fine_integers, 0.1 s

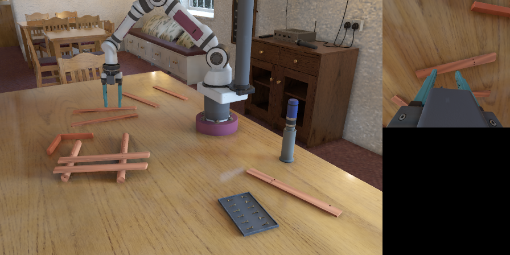R 341 -285 72, 7 -3 -100, 91 -40 7, 46. Camera 664 1038 550, -43 -81 -41, -88 47 -1
34083,-28506,7211,25799,16880,658,4646

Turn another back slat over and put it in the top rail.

31842,-28322,6668,27976,13005,2169,4646
